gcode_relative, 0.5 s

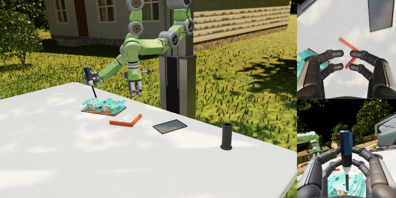R 512 -190 177, 63 70 34, 78 -57 -26, 21, tips 19 -18 145, 18 19 145, -18 19 145, -18 -18 144. L 495 248 139, -1 0 -100, 50 87 0, 12, tips 18 15 131, 18 -14 130, -18 -15 130, -18 14 130. Base. Camera 1262 1208 550, -63 -70 -33, -73 68 -5

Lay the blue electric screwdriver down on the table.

T1 G91 G1 X-1.1 Y6.1 Z28.2 A-4.6 B0.0 C0.1 S5.8
T2 G91 G1 X-0.7 Y0.3 Z0.3 A0.0 B0.0 C0.0 S12.4
